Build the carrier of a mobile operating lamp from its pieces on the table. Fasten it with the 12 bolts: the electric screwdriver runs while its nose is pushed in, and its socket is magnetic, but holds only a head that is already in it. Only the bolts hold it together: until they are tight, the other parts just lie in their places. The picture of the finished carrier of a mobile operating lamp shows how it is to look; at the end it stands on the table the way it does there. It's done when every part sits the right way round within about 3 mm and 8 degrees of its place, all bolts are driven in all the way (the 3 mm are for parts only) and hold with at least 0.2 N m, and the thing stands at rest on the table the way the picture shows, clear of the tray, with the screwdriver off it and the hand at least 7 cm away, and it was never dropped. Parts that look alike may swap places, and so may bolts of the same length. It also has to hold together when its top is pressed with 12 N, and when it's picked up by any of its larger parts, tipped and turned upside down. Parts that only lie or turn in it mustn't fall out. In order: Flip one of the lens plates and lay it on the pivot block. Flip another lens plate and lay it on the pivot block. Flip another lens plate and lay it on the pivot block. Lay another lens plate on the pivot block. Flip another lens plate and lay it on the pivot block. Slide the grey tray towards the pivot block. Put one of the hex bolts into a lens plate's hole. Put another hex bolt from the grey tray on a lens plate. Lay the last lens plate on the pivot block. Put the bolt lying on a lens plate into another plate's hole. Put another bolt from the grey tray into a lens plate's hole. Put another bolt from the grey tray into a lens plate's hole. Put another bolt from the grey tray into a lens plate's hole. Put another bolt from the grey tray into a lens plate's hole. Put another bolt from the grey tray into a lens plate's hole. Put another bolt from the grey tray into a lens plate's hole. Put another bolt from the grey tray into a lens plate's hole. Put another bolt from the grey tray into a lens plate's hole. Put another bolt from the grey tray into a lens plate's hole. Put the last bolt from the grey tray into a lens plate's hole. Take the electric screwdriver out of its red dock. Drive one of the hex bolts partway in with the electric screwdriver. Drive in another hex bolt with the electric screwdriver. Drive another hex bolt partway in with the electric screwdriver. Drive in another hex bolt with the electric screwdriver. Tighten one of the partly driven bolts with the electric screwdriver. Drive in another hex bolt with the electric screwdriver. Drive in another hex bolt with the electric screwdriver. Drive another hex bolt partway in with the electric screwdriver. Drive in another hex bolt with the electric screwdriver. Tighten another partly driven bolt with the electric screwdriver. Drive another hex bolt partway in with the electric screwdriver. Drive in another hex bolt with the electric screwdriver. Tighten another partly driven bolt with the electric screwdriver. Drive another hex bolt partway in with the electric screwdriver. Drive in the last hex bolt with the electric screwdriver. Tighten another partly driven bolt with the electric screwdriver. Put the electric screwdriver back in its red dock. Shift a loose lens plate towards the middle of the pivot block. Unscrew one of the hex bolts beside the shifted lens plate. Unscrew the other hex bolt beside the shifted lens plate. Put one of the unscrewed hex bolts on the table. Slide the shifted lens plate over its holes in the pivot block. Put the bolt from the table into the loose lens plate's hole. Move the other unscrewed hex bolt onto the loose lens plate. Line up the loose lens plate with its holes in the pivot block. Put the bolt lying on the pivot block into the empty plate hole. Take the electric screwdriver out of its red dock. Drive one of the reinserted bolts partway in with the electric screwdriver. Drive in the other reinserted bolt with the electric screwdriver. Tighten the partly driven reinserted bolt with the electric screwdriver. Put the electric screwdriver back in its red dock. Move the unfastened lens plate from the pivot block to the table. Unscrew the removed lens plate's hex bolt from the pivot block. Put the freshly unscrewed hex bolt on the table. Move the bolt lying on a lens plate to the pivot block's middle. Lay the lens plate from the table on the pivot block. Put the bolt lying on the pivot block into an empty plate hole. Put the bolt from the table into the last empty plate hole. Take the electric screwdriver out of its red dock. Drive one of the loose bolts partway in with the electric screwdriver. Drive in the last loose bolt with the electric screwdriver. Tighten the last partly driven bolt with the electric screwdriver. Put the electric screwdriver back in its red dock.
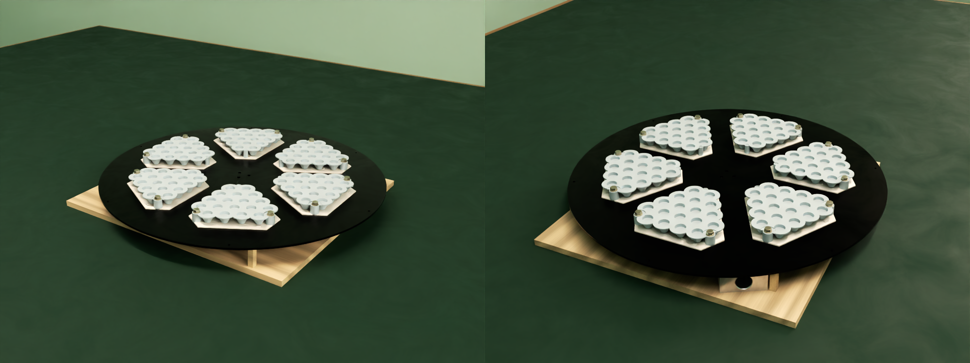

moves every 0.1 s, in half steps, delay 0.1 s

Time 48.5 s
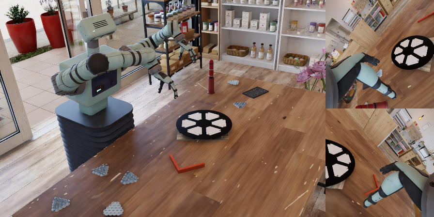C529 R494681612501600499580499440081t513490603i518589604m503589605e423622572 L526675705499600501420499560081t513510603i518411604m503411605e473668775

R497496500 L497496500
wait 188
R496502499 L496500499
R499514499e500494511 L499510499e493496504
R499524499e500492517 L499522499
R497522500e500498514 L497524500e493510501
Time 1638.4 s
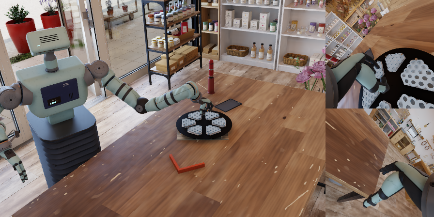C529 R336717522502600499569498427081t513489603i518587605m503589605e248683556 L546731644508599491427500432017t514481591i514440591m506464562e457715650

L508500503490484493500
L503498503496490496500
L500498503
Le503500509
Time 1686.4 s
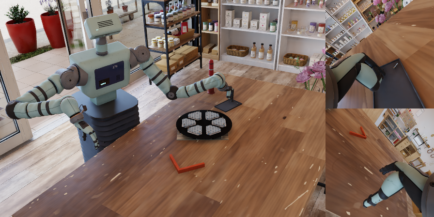C529 R401717571502600499574498432081t513489603i518587605m503589605e311683599 L592748712516598487440499420000t517463568i514460605m506464562e501729712

L510474493
L509476494
L504478496
L501486499
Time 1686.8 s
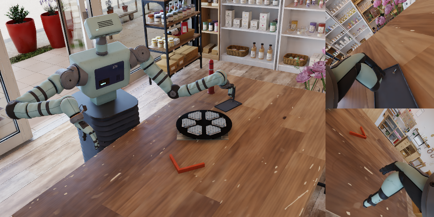C529 R401717571502600499574498432081t513489603i518587605m503589605e311683599 L594744711516598487440499420000t517463568i514460605m506464562e503727710

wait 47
Lt501500501i500498501
Lt500501513i499487503
Lt498514531i498470503
Lt495537535i498459500
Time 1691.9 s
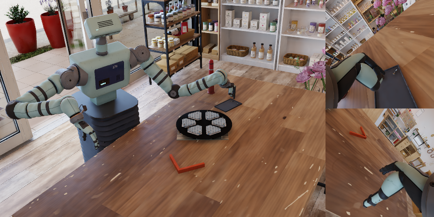C529 R401717571502600499574498432081t513489603i518587605m503589605e311683599 L594743711516598487440499420000t517464581i514449607m506464562e503727709

Lt496542524i499462497
Lt497536507
hold
Lt500508498
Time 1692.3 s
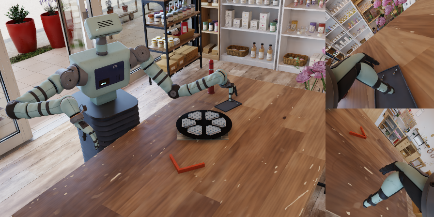C529 R401717571502600499574498432081t513489603i518587605m503589605e311683599 L594743711516598487440499420056t513507604i513413605m506464562e503727709

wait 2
Lt500493501i500503501
Lt500490498i500508499
L501500501499502501500t500486493i500512493
L504504499497506500500t500487487i500512489
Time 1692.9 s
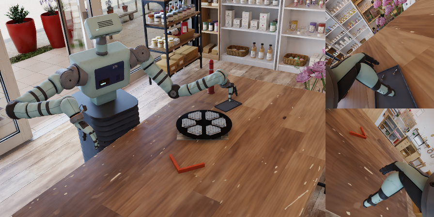C529 R401717571502600499574498432081t513489603i518587605m503589605e311683599 L594744711515598487440499420048t513502603i513419605m506464562e504726710

L506504497496508499500t500489488i500510487
L506504497496508499500t500489492i501509492
L506506497497508500500t500491497i501510496
L506506497497508500500t500495499i501510499
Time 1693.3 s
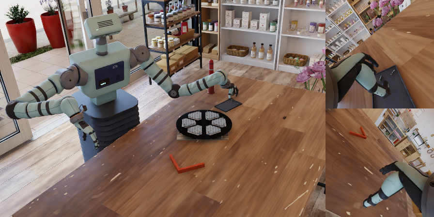C529 R401717571502600499574498432081t513489603i518587605m503589605e311683599 L596745710515598484435497424026t513487591i513433592m506464562e504727711

L506506497496510499500t500497500i500505500
L506506497496510499500i500504500
L507504499497508497500i500502500
L506502500497506497500t500498500
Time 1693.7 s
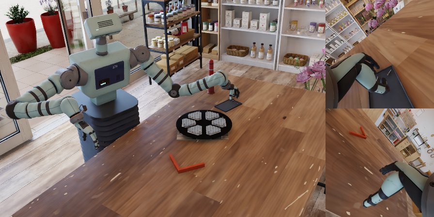C529 R401717571502600499574498432081t513489603i518587605m503589605e311683599 L598747709514597480430496429018t513483591i514441591m506464562e504727713

L501500501t501497500i500501500
Lt501496499i501505499m500500499
Lt501490497i502510496m500500498
Lt501487495i502513494m500500497
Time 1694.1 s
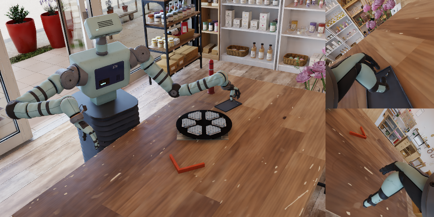C529 R401717571502600499574498432081t513489603i518587605m503589605e311683599 L598748709515597479429496430013t514480590i515444591m506464562e504727714

Lt500501501i499496502m500500501
hold
Li498490504
hold
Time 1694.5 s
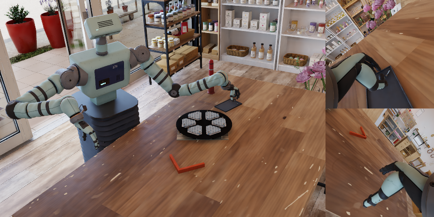C529 R401717571502600499574498432081t513489603i518587605m503589605e311683599 L598748709515597479429496430010t514477590i514444592m506464562e504727714

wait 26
Lt500499500i500501500
L500498500t501495500i501505500
L501500499
L501502499i501505500
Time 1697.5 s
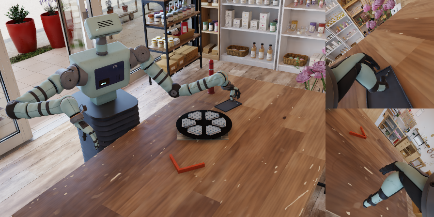C529 R401717571502600499574498432081t513489603i518587605m503589605e311683599 L599748708515597479429496430010t514477591i515444592m506464562e504727714

L500506497499498501500t500498500
L500506497
L503506497500498500500t500502499i500502499
L503506497t500500498i500504498m500500499
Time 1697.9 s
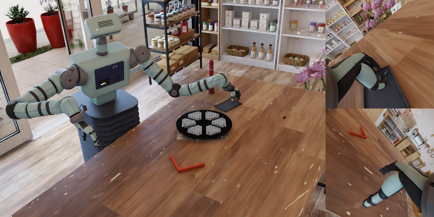C529 R401717571502600499574498432081t513489603i518587605m503589605e311683599 L599750708514597479429495429005t515474591i515448592m506464562e505727714

L501506496t500497498i501506498m500500497
L500506497500498500500t500495498i501505498
L500506500t500499501i500497501m500500501
L500508500i499495502e503500509
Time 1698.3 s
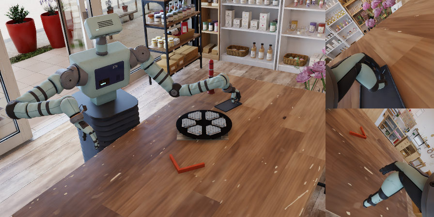C529 R401717571502600499574498432081t513489603i518587605m503589605e311683599 L600752707515597479430495428000t515471589i516454590m506464560e505726713

L499508501t500502502
L500508503
L499496501
L499496501
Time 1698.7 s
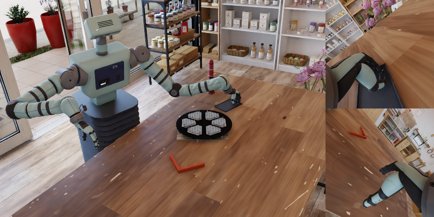C529 R401717571502600499574498432081t513489603i518587605m503589605e311683599 L600753707515597480430496428004t515473590i515449591m506464562e505727715

hold
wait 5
L499500501
L497502500i500499500
L496502499
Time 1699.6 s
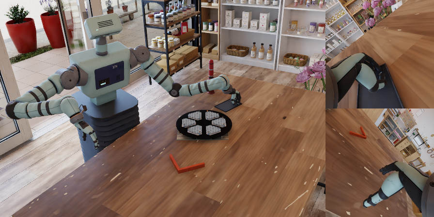C529 R401717571502600499574498432081t513489603i518587605m503589605e311683599 L600753707515597480430496428004t515473591i515449591m506464562e505727715

L493502496
L492504494
L490504493
L490504493i499501500
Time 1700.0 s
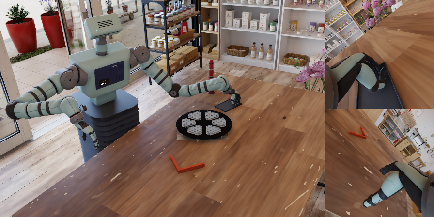C529 R401717571502600499574498432081t513489603i518587605m503589605e311683599 L599754706515597480430496428005t515473591i515447592m506464562e504728714

L492502494
L492500494
L493500496
hold
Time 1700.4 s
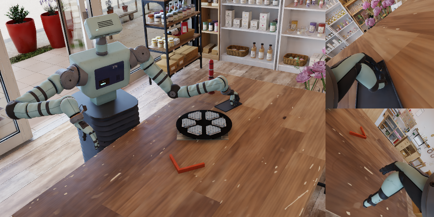C529 R401717571502600499574498432081t513489603i518587605m503589605e311683599 L597754704515597480430496428005t515473590i515448591m506464562e502728713

Li500501501
hold
hold
hold
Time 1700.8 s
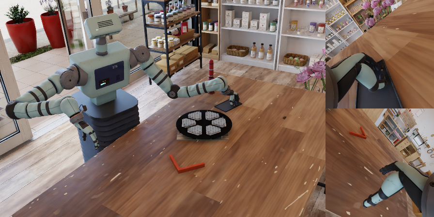C529 R401717571502600499574498432081t513489603i518587605m503589605e311683599 L597754704515597480430496428004t515473591i515448592m506464562e502728713

hold
L500502500i500502501
Lt500496500i501505500
hold
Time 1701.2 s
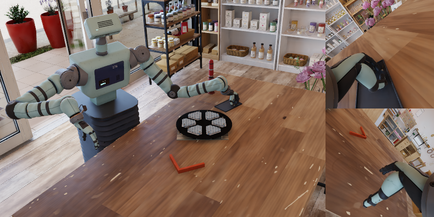C529 R401717571502600499574498432081t513489603i518587605m503589605e311683599 L597754704515597480430496428004t515473591i515449592m506464562e503728713

L499498501t500496500i501505500
Lt500497500i500505500
Lt500497500i500505500
Lt500497500
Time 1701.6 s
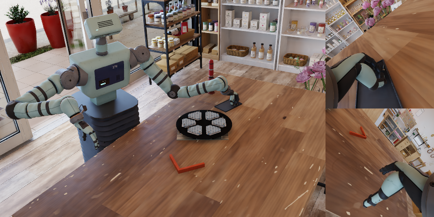C529 R401717571502600499574498432081t513489603i518587605m503589605e311683599 L597754704515597480430495428000t515468591i516456592m506464562e502728713

Lt499496500
hold
L500498500t500499499i501502499
Lt501497498i501505497m500500499
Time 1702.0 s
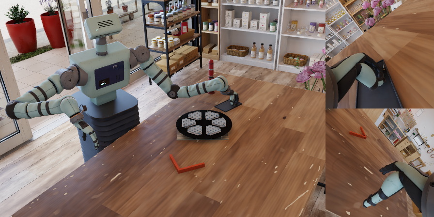C529 R401717571502600499574498432081t513489603i518587605m503589605e311683599 L597754704515597480430495428000t514466591i516457592m506464562e502728713

Lt501495497i501507496m500500497
Lt501494497i501507496
Lm500500497
Lm500500497
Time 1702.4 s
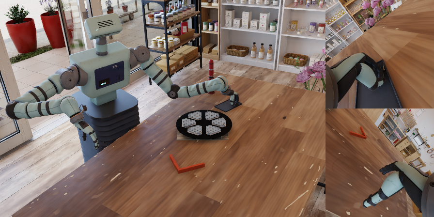C529 R401717571502600499574498432081t513489603i518587605m503589605e311683599 L597754704515597479430495428000t515466590i517458592m506464559e503728713

L499502501i501506496
Lm500500497
L499496501
Lm500500497
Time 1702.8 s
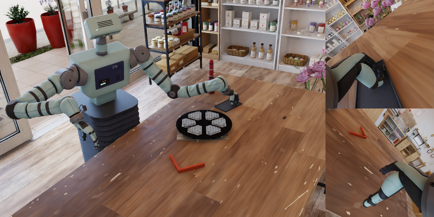C529 R401717571502600499574498432081t513489603i518587605m503589605e311683599 L597754704515597480430495428000t514466590i516458592m506463556e502728713

L499502501
L499502501m500499498
L499496501
hold
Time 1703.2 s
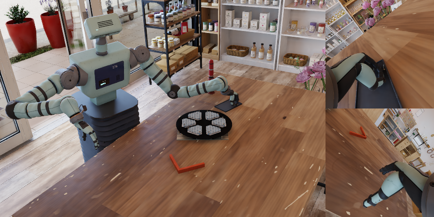C529 R401717571502600499574498432081t513489603i518587605m503589605e311683599 L597754704515597480430495428000t514466590i516458592m506463553e502728713

L501502501
hold
L497496503
hold
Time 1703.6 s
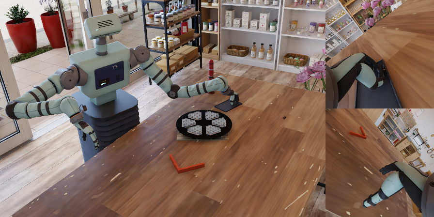C529 R401717571502600499574498432081t513489603i518587605m503589605e311683599 L597754704515597480430495428000t514467590i516458592m506463553e502728713

L500502500
hold
L499496501
hold
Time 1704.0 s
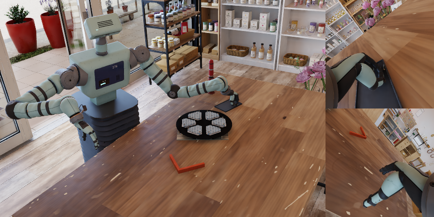C529 R401717571502600499574498432081t513489603i518587605m503589605e311683599 L597754704515597480430495428000t514466590i516458592m506463553e502728713

L499502501
L499502501
L499496501
hold
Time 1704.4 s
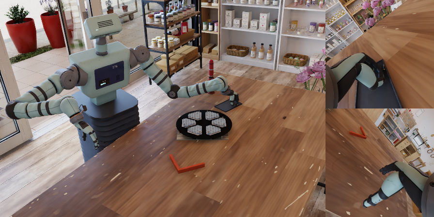C529 R401717571502600499574498432081t513489603i518587605m503589605e311683599 L597754704515597480430495428000t514466590i516458592m506463553e502728713

L501502501
hold
L497496503
hold
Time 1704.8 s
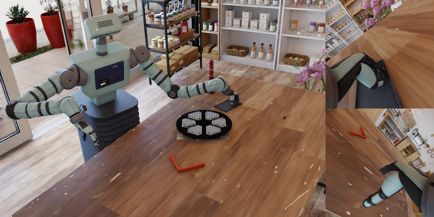C529 R401717571502600499574498432081t513489603i518587605m503589605e311683599 L597754704515597480430495428000t514467590i516458592m506463553e502728713

L501502501
hold
L499496501
hold
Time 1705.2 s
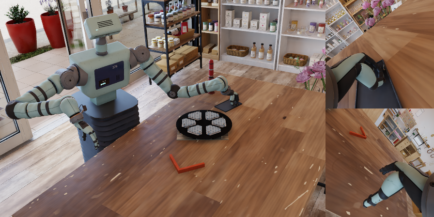C529 R401717571502600499574498432081t513489603i518587605m503589605e311683599 L597754704515597480430495428000t514467590i516458592m506463553e502728713

L499502501
L499502501
L497496503
Lt502489494i502510493m500500501
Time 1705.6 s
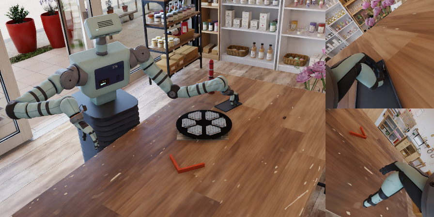C529 R401717571502600499574498432081t513489603i518587605m503589605e311683599 L597754704515597480430495428000t514467590i516458592m506463553e502728712

L500498503t503482488i504516487
L500494503t504479485i505519483
L499480504t504479484m500500499
L497480503t504482487i504517485m499500500
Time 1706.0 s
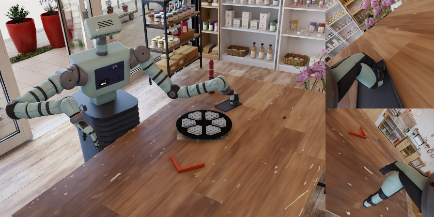C529 R401717571502600499574498432081t513489603i518587605m503589605e311683599 L597752704515597479430495428000t514466590i516458592m506463554e502728712

L497482503500498500500t501497500i500502499m500501502
L496480504500492500500t499518507i497477507m500501504
L494482508500484500500t498529508i496466507m500501505
L493490510500476500500
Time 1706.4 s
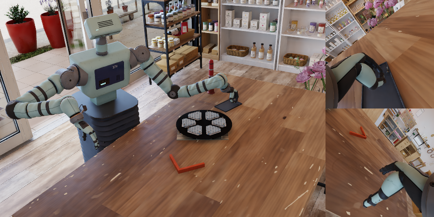C529 R401717571502600499574498432081t513489603i518587605m503589605e311683599 L596749705516597480435495424012t513478596i514442598m506464557e503727710

L490496513500470500500t499517501m500500505
L489496514500466500500t500509500
L489496514500466500500
L490496513500466500500t500498495i500504494
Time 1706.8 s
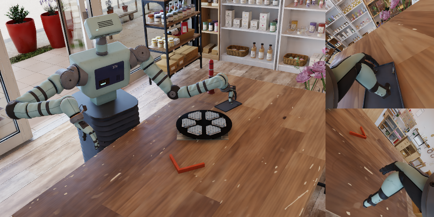C529 R401717571502600499574498432081t513489603i518587605m503589605e311683599 L593748708521597484456495411039t513496598i512425598m506464562e502726705

L490498513500468500500t500491493i501510493e506488486
L490498513501472499500t500489493i501511494
L491496511501476501500t501491496i501510497
L493496510501476501500i501506500
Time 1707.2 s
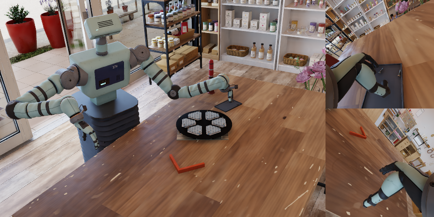C529 R401717571502600499574498432081t513489603i518587605m503589605e311683599 L591748710524597489476495403023t513486591i513437591m506464562e503723701

L494496508500476500500t501497500i501505500
L494496508500478500500i500503500
L494496508500478500500t500499500
L493496510500476500500t500498500
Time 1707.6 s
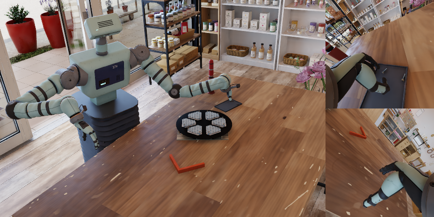C529 R401717571502600499574498432081t513489603i518587605m503589605e311683599 L590748712525597494494495400017t514483591i514441591m506464562e505720698

L491496511500478500500t500499500i500502500
L493498510500482500500t500493498i501508497m500500499
L496498507500486500500t501487496i502513495m500500497
Lt501498500i500498500m500500501
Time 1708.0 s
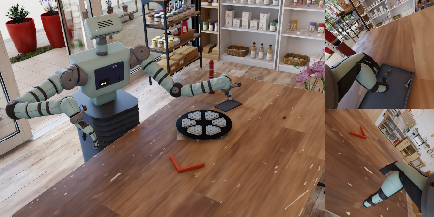C529 R401717571502600499574498432081t513489603i518587605m503589605e311683599 L588748713526597497509495400008t514476589i515448589m506464561e506718697

Lt500503501
L499496501500498500500t500506502m500500502
Li499497501
hold
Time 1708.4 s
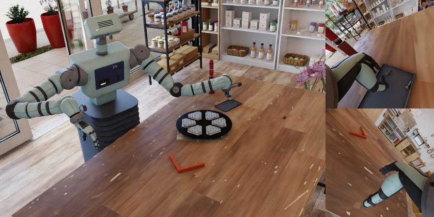C529 R401717571502600499574498432081t513489603i518587605m503589605e311683599 L588748714526597498510495401013t514479590i514442591m506464562e507717696

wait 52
Lt500499500
L500498503t500495500i500504500
L500500503
L501502504i500504500
L506504506500498500500i500505500
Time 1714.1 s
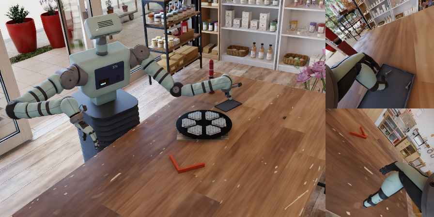C529 R401717571502600499574498432081t513489603i518587605m503589605e311683599 L589749714526597498510495401007t514475590i515446591m506464562e507717697

L507504504t500499500
L506504503500498500500t500498500i500504500
L506504503500498500500t500498500
L506502503500498500500t500497500i500502500
